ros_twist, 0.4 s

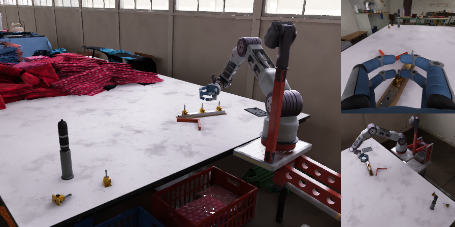R 853 -53 119, -18 95 -25, 98 19 3, 7, tips 18 -12 130, 18 11 131, -18 11 131, -18 -12 131. Base. Camera -363 1299 635, 70 -63 -33, -66 -75 2

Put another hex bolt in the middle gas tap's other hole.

twist: {linear: {x: 0.002, y: 0.000, z: 0.025}, angular: {x: -0.04, y: 0.09, z: -0.03}}
gripper: {position: 0.011}
thumb: {thumb_x: 0.000, thumb_y: -0.006, thumb_z: 0.000}
index: {index_x: 0.000, index_y: 0.008, index_z: 0.000}
middle: {middle_x: 0.000, middle_y: 0.007, middle_z: 0.000}
ring: {ring_x: 0.000, ring_y: -0.005, ring_z: 0.000}
cmd_vel: {linear: {x: 0.000, y: 0.000}, angular: {z: 0.000}}
